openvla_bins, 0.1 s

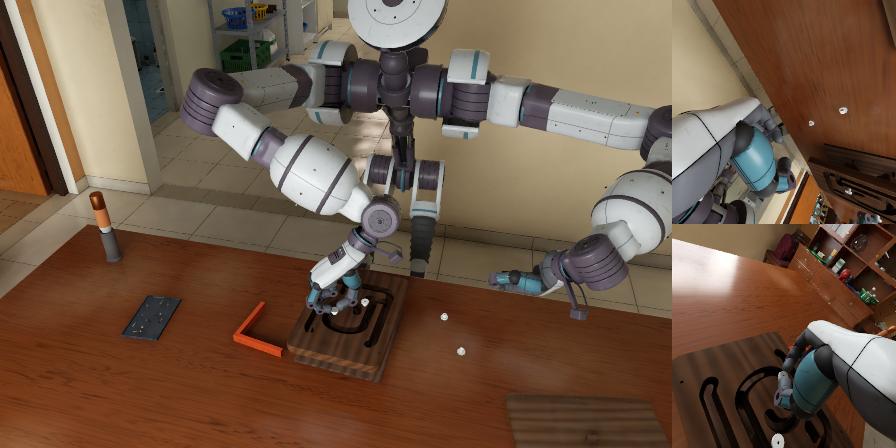R -6 195 1236, 2 82 57, -97 15 -19, 2, tips 25 41 134, 27 72 135, 9 55 81. L 346 130 1212, -89 5 45, -45 -22 -86, 16, tips 24 -33 134, 26 -83 135, 9 -54 93. Base. Camera 971, -2 -83 -56

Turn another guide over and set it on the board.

128 128 128 128 128 128 1 128 128 128 128 128 128 128 128 128 127 130 130 123 141 124 33 128 128 128 128 128 128 128 128 128 128 128 128
